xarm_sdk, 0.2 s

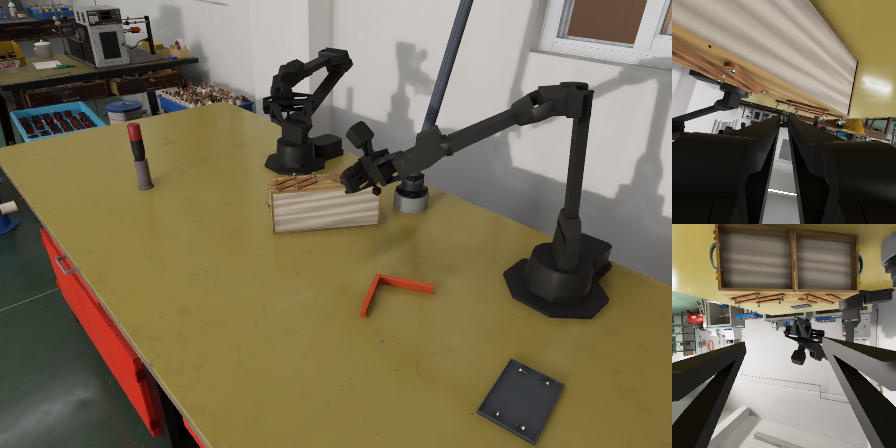R 197 -277 222, 35 88 -32, -93 37 -2, 66. L 265 -6 170, 0 -90 -44, 98 9 -18, 6. Camera 1002 781 664, -58 -64 -50, -74 67 1
right.set_servo_cartesian([197.1, -277.2, 221.6, -176.4, 71.0, -108.1])
right.set_gripper_position(850)
left.set_servo_cartesian([264.7, -6.2, 170.2, -157.5, 61.3, 115.0])
left.set_gripper_position(80)

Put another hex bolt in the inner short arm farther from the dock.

right.set_servo_cartesian([197.1, -277.2, 221.5, -176.5, 71.0, -108.2])
left.set_servo_cartesian([244.9, -38.4, 174.3, -168.1, 65.4, 100.3])
left.set_gripper_position(0)
